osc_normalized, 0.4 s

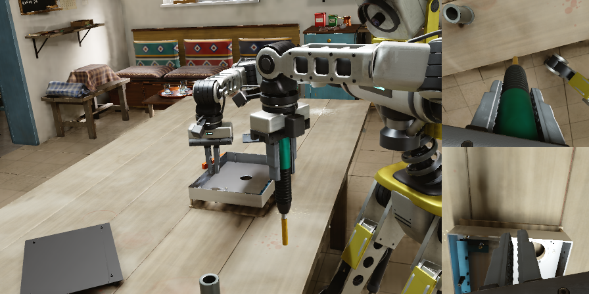R 428 -248 151, 0 0 -100, 90 -44 0, 7. L 413 127 281, -1 0 -100, -94 -35 1, 31. Base. Camera 792 887 647, -30 -89 -34, -93 35 -7

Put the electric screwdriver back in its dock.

[0.023, 0.037, 0.000, 0.001, 0.003, 0.017, 0.84, -0.014, 0.037, 0.001, 0.001, -0.010, 0.022, 1.00, -0.013, 0.000, 0.002]
